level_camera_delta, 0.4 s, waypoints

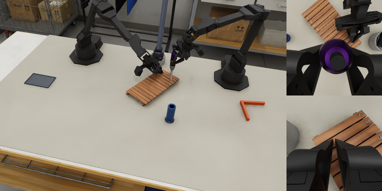R 144 852 1111, 61 77 20, 30 0 -95, 4. L 189 714 1022, -43 90 -2, -6 -1 100, 29. Camera 887, 3 69 73, 100 -4 0

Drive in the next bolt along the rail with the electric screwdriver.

R500500500 L520488525500501502496
